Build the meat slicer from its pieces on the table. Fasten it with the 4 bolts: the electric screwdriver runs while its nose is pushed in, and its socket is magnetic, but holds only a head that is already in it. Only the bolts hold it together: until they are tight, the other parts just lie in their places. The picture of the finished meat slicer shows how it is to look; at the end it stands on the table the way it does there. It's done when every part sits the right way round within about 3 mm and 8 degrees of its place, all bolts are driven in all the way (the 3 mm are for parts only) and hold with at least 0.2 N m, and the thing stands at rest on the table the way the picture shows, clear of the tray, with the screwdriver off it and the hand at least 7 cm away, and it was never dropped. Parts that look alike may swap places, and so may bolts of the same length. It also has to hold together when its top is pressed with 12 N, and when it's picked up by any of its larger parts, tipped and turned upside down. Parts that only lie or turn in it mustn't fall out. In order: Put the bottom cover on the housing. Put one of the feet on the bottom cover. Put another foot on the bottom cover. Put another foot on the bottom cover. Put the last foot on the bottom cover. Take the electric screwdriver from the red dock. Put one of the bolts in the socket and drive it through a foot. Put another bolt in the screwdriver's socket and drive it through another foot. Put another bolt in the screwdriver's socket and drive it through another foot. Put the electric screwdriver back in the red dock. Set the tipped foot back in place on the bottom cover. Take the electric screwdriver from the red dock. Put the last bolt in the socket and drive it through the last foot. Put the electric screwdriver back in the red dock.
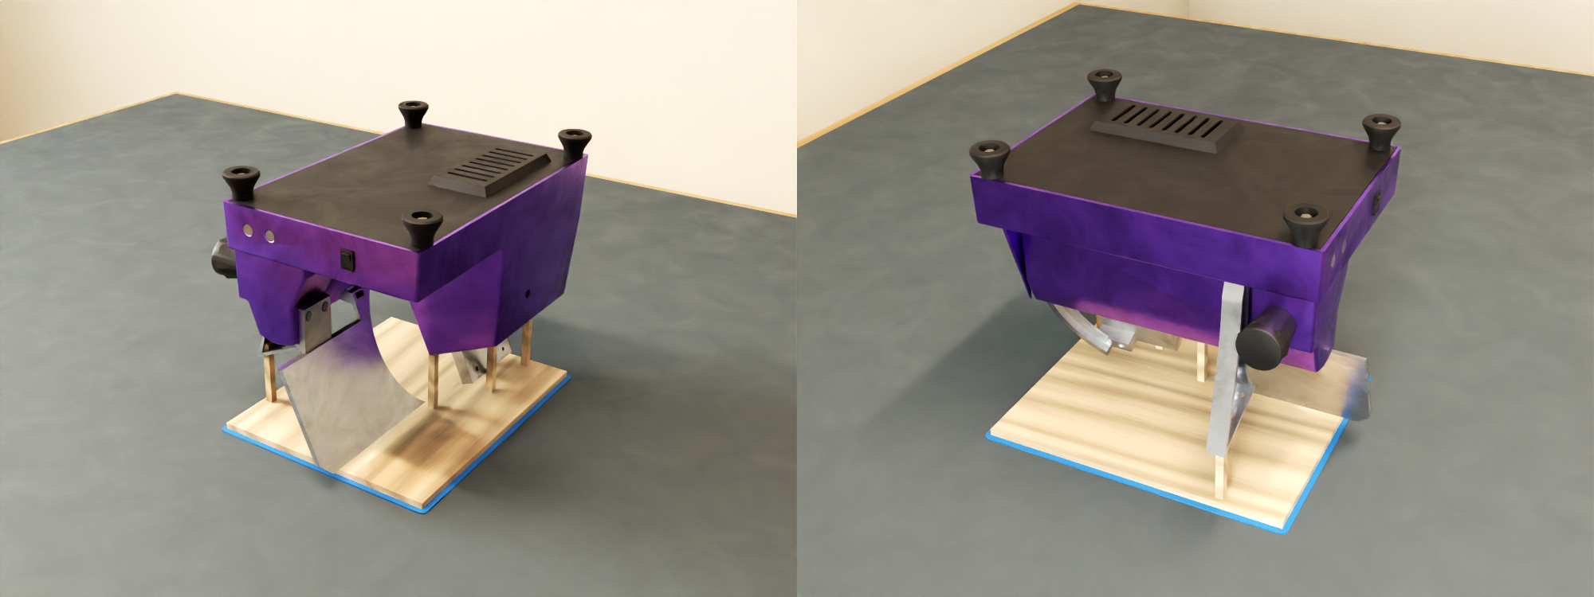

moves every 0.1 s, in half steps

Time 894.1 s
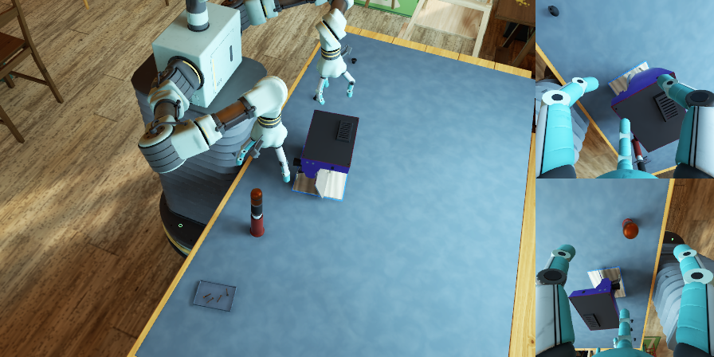C552 R502740454500600500441500581142t500418647i571541647m429541647e440696425 L557757544513599496596487477093t500558647i546474647m454474647e560701616

L537536623500498504500
L535540623502498504500t500505500m494497500
L533542622502498504500t500499500i499500500m500501500
L535544621502498504500t500497500i498501500m502501500
L539544619502498504500t500494500i495503500m505503500
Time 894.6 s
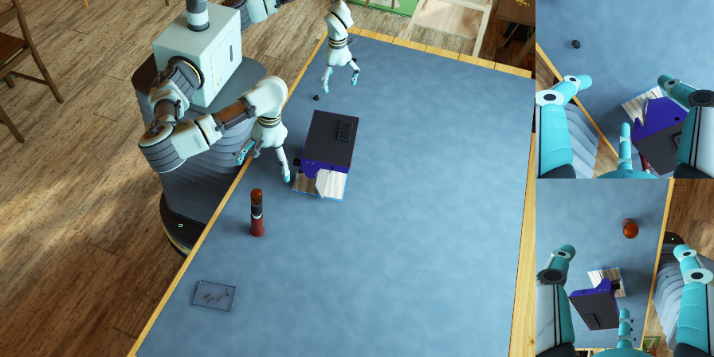C552 R502740454500600500441500581142t500418647i571541647m429541647e440696425 L564765569510599497597490478102t500559646i551470646m449471646e556708641

L538544615502498504500t500494500i495503500m505503500
L540544611500498504500t500488500i486508500m514508500
L538544609500498504500t500479497i475515496m526515496
L536546613t500479497i475515495m525514495
L535548619502498502500t500504501i505497501m495497501
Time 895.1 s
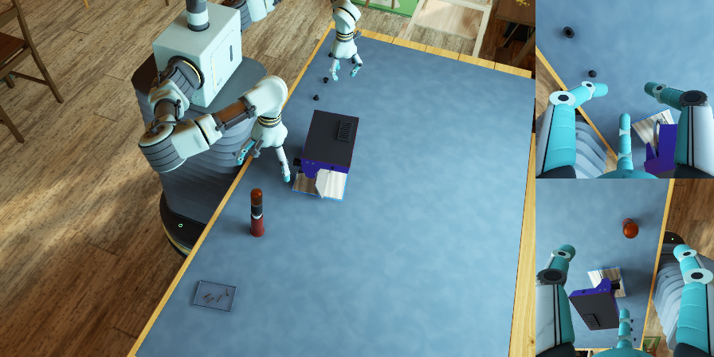C552 R502740454500600500441500581142t500418647i571541647m429541647e440696425 L571774590507600497597493479058t500540645i531482645m469482645e547715661

L535548621502498504500t500508502i512493503m488493503
L533548620502496504500t500508502
L534544615t500498500i501499500m499499500
L532544614502498502500t500497500i498501500m502501500
L534544613502498502500t500495500i496503500m504502500
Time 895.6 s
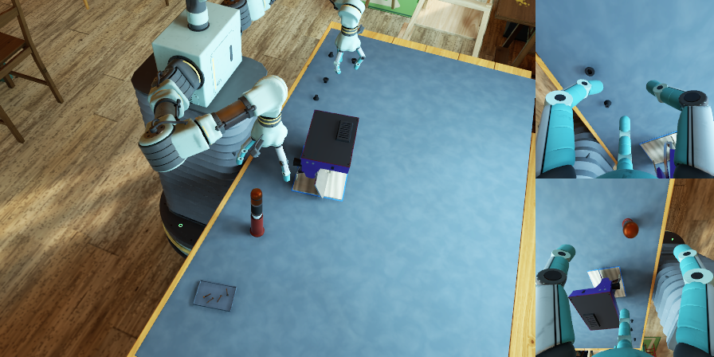C552 R502740454500600500441500581142t500418647i571541647m429541647e440696425 L580785616504600498598495481069t500542646i537479646m463479646e537721675

L536544615500498504500t500499500i499501500m501501500
L538544615500498504500t500493499i491505498m509505498
L538542615t500483495i479512493m521512493
L536542613502498502500t500480494i476514491m524514491
L536540611502498502500t500476491i472516486m528516486
